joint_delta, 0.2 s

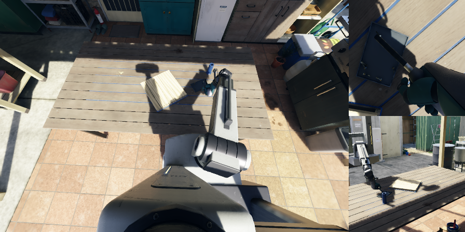R joints 17 71 96 21 -85 63, 560 -33 51, -13 87 -47, 1 -47 -88, 0, tips 35 66 102, 18 32 74, 5 29 74, -8 26 68, -19 27 69. Torso joints 690. Base. Camera 10 172 884, 36 1 -93, 3 -100 0

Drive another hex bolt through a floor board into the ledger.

R513488505571488533500t498503499i501500500m500500500r500502487l501500479 B500500500
